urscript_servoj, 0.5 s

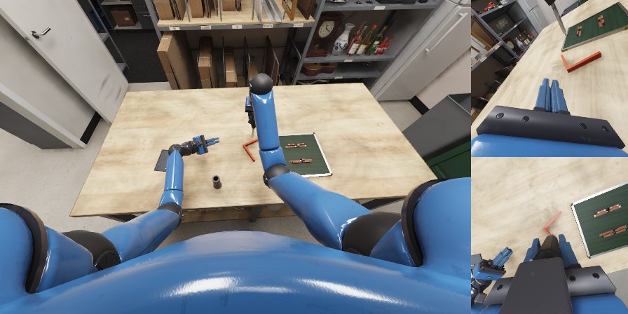R joints -12 36 97 -7 -114 17, 646 -127 291, 34 -5 -94, -17 -99 0, 37. L joints 6 16 71 74 -66 51, 637 73 127, 48 -83 -28, -73 -19 -66, 5. Torso joints 678. Base. Camera 99 -4 829, 52 -3 -86, -6 -100 0
servoj([-0.2021, 0.6289, 1.6980, -0.1308, -1.9945, 0.2943]) # right
rq_move(154) # right
servoj([0.0983, 0.2816, 1.2362, 1.2887, -1.1490, 0.8825]) # left
rq_move(240) # left
set_torso([0.678])
set_base([0.000, 0.000, 0.0000])

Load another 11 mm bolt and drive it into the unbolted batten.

servoj([0.0069, 0.5016, 1.8385, -0.0589, -1.9937, 0.1265]) # right
rq_move(181) # right
servoj([0.1813, 0.2396, 1.3862, 1.0225, -1.2772, 0.2902]) # left
rq_move(234) # left
